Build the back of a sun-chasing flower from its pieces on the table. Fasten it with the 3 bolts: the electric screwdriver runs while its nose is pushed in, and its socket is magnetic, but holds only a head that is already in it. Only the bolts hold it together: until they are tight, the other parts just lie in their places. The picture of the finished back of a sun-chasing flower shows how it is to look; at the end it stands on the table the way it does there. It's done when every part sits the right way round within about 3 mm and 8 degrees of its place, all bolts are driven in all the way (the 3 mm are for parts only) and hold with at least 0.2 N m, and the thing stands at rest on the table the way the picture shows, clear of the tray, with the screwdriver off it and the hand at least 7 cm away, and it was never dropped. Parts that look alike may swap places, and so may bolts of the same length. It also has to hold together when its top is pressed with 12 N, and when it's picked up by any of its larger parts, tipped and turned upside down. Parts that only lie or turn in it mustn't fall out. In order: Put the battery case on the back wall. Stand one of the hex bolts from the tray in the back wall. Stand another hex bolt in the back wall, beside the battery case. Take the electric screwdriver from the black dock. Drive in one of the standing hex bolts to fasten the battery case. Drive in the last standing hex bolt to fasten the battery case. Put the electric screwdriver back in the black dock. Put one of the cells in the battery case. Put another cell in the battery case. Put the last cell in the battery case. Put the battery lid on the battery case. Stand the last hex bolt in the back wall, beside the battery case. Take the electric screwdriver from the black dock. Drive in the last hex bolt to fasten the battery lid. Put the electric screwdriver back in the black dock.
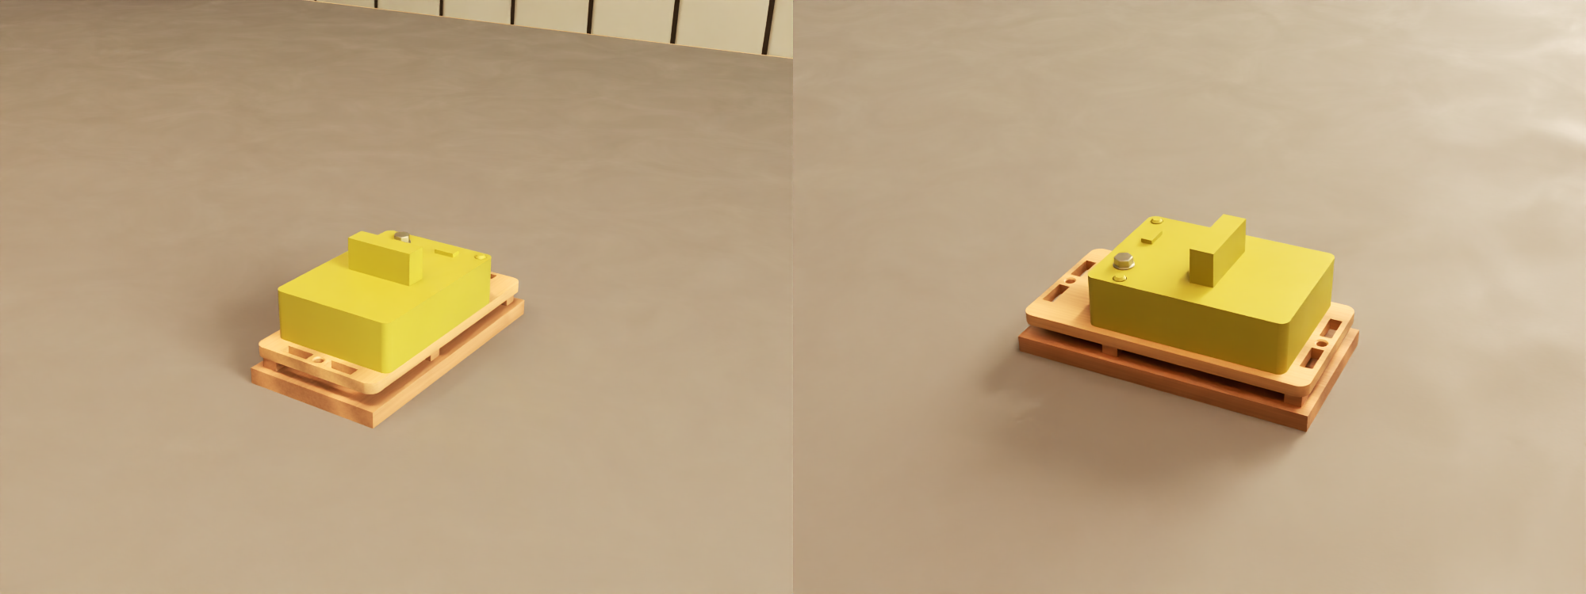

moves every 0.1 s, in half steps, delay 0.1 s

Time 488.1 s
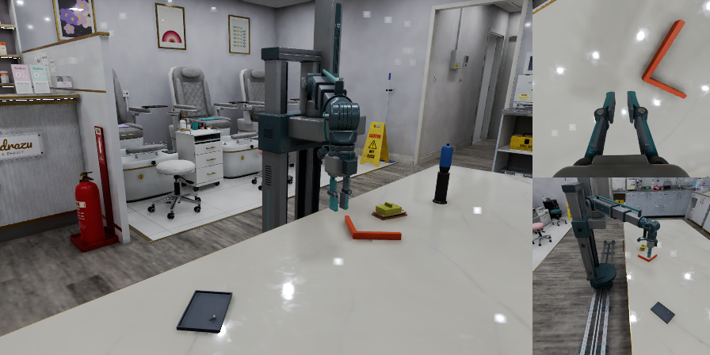C515 R548575468501600499590499543020e549516493

R459482475491436493500
R452496470489424491500
R448504466489416488500
R446506465490414487500
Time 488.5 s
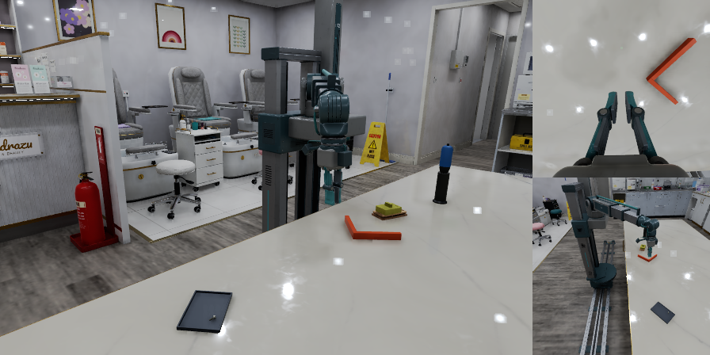C515 R542571465505600495574499568013e543513492

R445508464493412487500
R443506465494412485500
R443506465494412485500
R442508467497412485500
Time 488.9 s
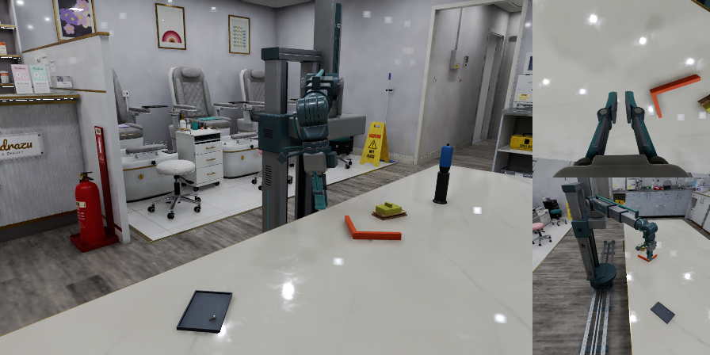C515 R533572459515599496535499594013e530514486

R441508468498412483500
R439508467501412483500
R437506467502412484500
R436506465504412485500
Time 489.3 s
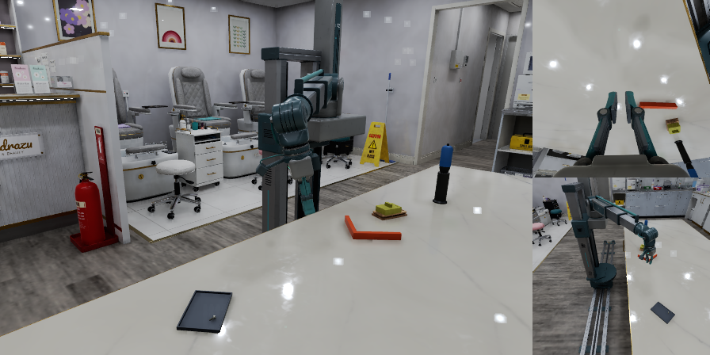C515 R523573454524597505482499598013e515517473

R438508466507412485500
R436510465508412486500
R434512460510412487500
R436510459512412489500
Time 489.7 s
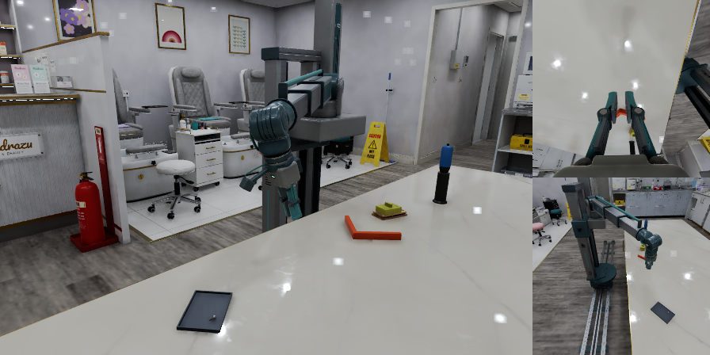C515 R513575448526594520439499579013e505519458

R437508457513412490500
R439508454515412491500
R445506451515412494500
R451508446517412495500
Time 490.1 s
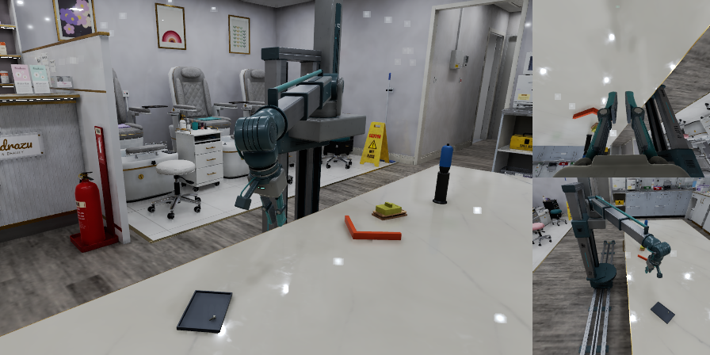C515 R504576442518592535412499548013e501522446

R458510441517412498500
R463512437517412498500
R466510434517412501500
R467510433516412502500
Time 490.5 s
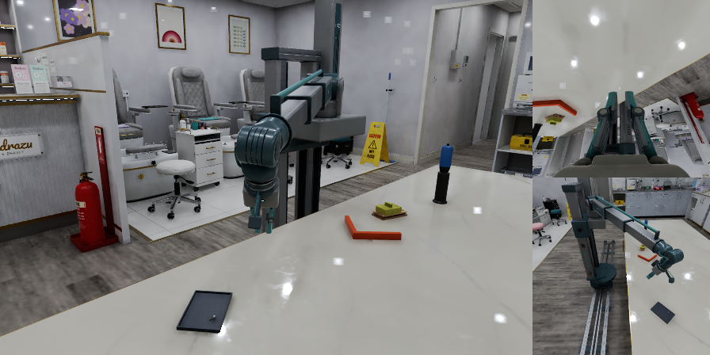C515 R497578433500588547400499502013e503525430

R470508432516412505500
R470508432515412507500
R471508434514412508500
R472508432513410510500
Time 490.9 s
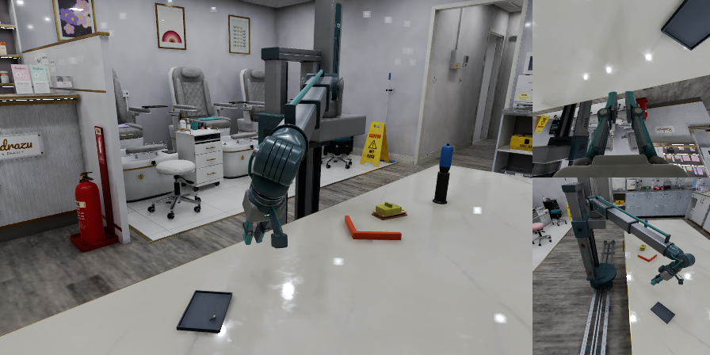C515 R491579421472583548413499451013e514530417

R471508431511410512500
R471508431510410513500
R472508432509412515500
R473508435506412515500
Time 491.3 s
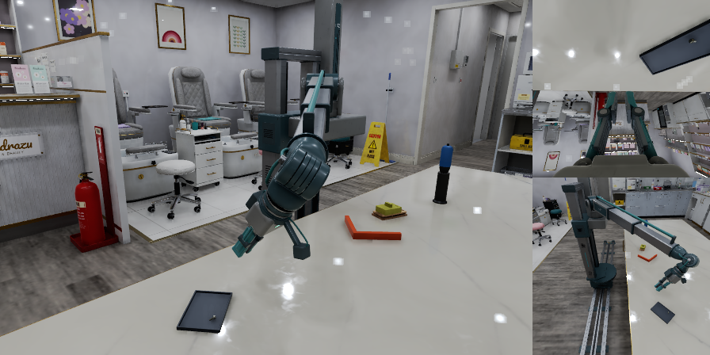C515 R488581412450579536441500420013e520533416

R474508436505412517500
R474508436502410517500
R474508436499410517500
R474508436498412516500
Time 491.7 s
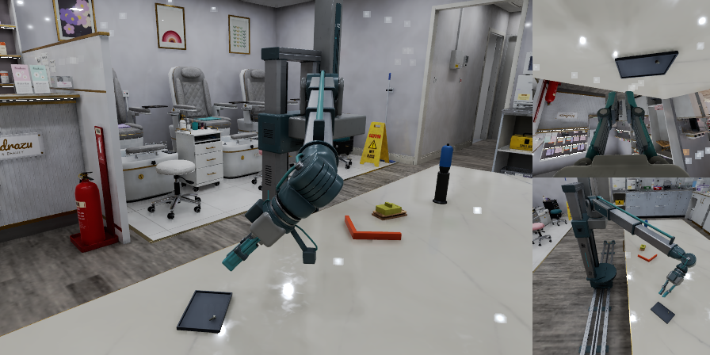C515 R483582402432573511484500401013e525537420

R475510439498412516500
R475516444496418515500
R479524453494428513500
R483532463493444509500
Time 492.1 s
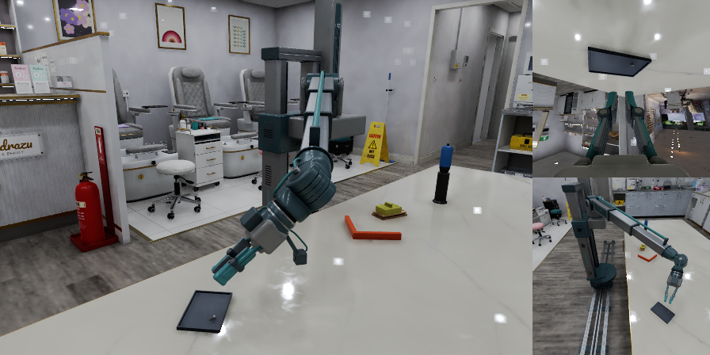C515 R479584392429567478530500405013e524541429

R489544476493462505500
R493550487496478502500
R497550495497488500500
R497540498
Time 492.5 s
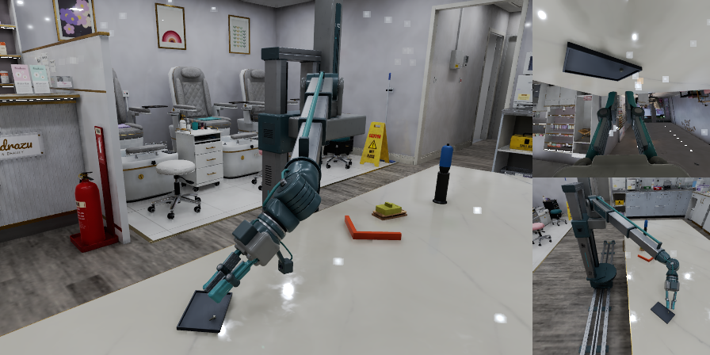C515 R477591387434563458553500415013e519550435

R498532499
R500522500
R500514500
hold
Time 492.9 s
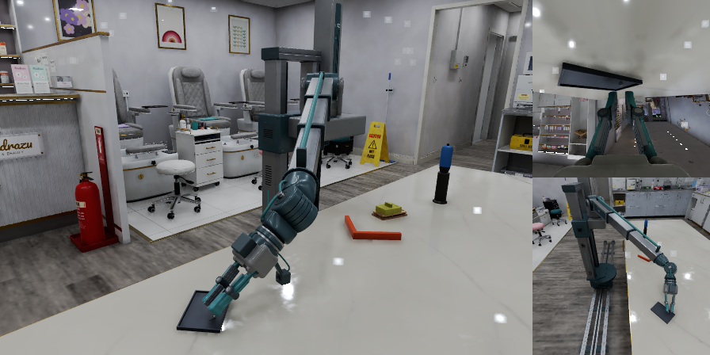C515 R477595387435563457555499416013e518554435

hold
hold
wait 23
R500504500
R500506500
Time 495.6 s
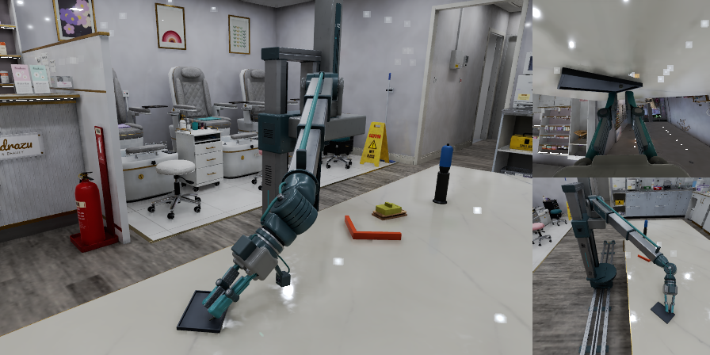C515 R477596387435563457555499416013e518554435

R500510500
R500512500
R500512500
R500510500
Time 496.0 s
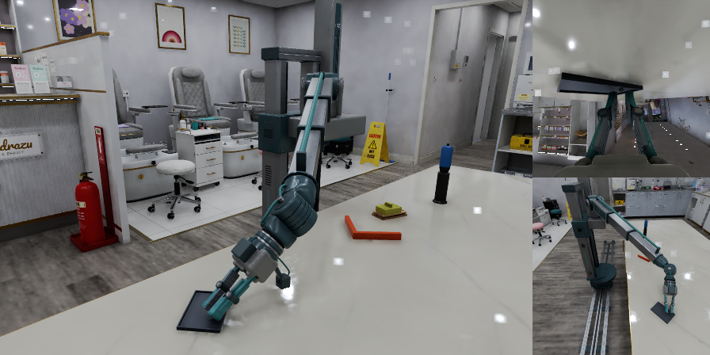C515 R477597387435563457555499416013e518555435

R500508500
R500508500
hold
R502506501
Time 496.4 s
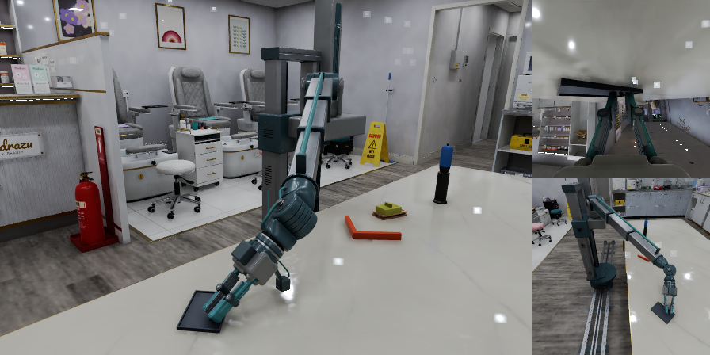C515 R477599387435562457555499416013e518557435

hold
R500500500
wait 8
R500500500502500501487
hold
hold
hold
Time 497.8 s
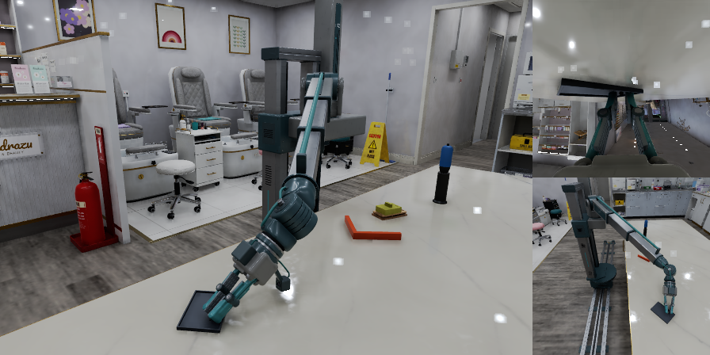C515 R477599387435563457555499416013e518557435

hold
hold
hold
hold
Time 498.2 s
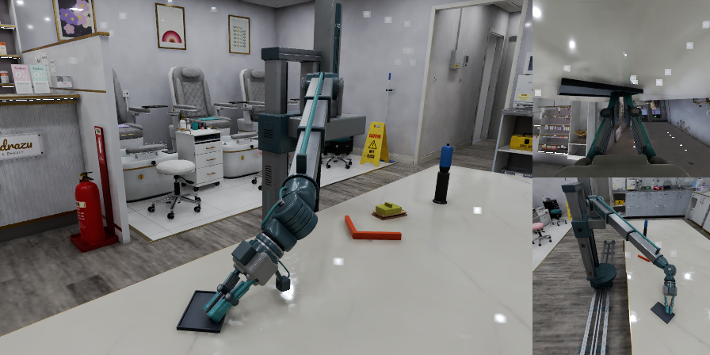C515 R477599387435563457555500416006e518557435

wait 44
R500498500
R500490500
R500478500
R502460501
R505444504500502500500
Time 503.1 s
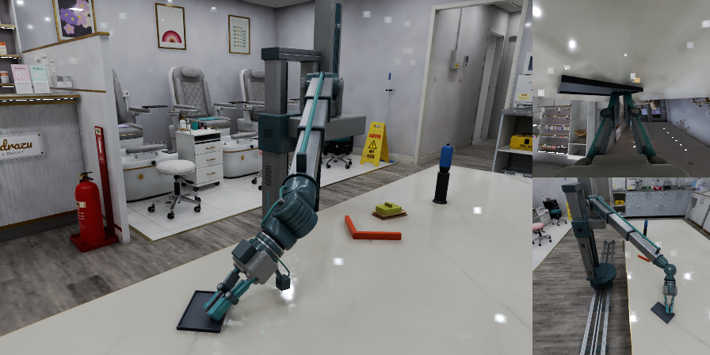C515 R477597387435562457555500416006e518554435

R514434514500506497500
R529436531502512494500
R550450550505518491500
R568466569506524489500
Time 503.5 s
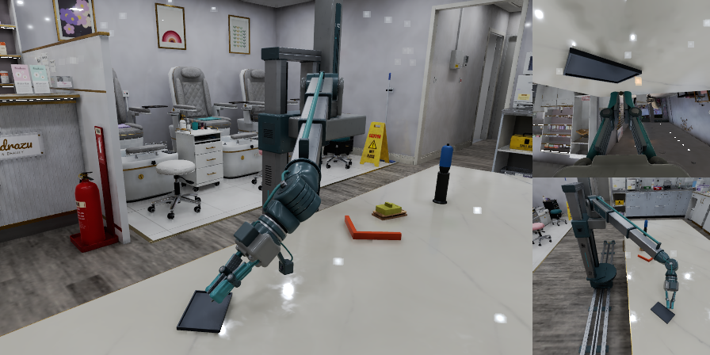C515 R479587390434564460552499414006e522545437

R582482586508530486500
R589490597508534483500
R595496599508538483500
R598500601507538482500
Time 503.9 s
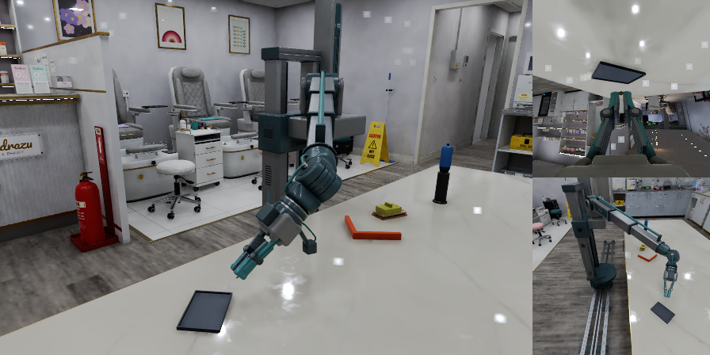C515 R490584401434569470540499408006e531540442

R600502600507538482500
R601500598505538481500
R599498597505538481500
R600496595503538480500
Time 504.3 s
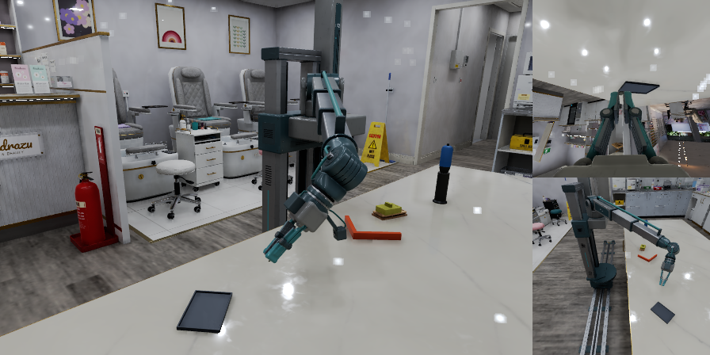C515 R508584418437577487518499402006e546535451

R599494597503538480500
R600494600502538478500
R599494604501538480500
R597496606501538480500
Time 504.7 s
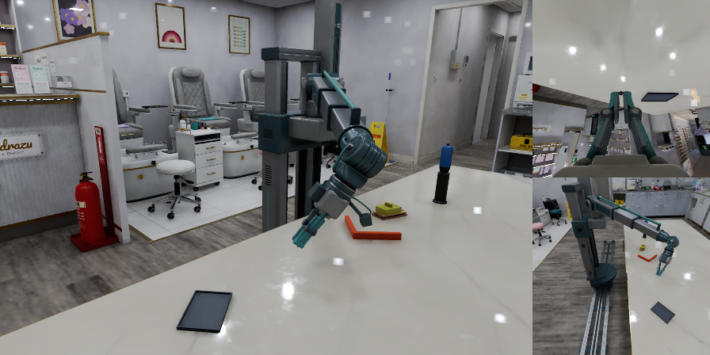C515 R523583433445583500498499400006e556531459

R600498605498538480500
R600498605498538480500
R600498605498538480500
R599498607497538482500
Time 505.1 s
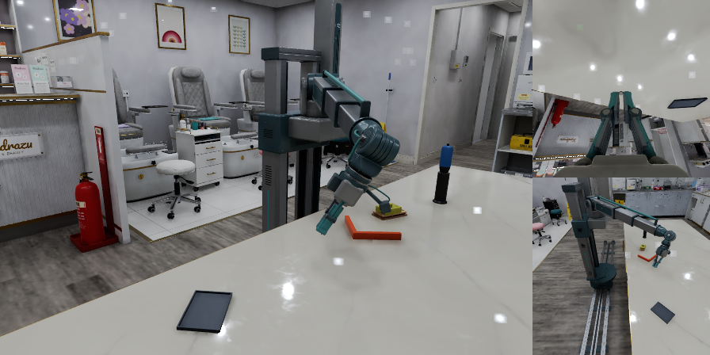C515 R537583447453588508480499402006e563529468

R596496607495538481500
R598496608494538482500
R598496608492538481500
R602498607492538481500
